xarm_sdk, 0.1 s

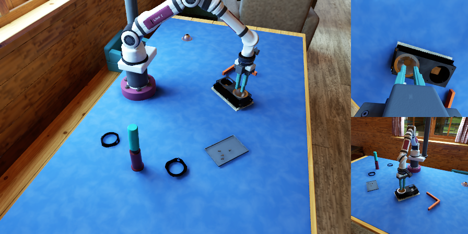R 479 74 78, 1 1 -100, -87 49 -1, 18. Camera 486 -901 814, -22 67 -71, 95 31 0
arm.set_servo_cartesian([478.8, 73.6, 77.6, -179.6, 0.6, -119.6])
arm.set_gripper_position(194)

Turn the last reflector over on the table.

arm.set_servo_cartesian([460.0, 98.1, 83.1, -181.0, 3.7, -117.5])
arm.set_gripper_position(619)
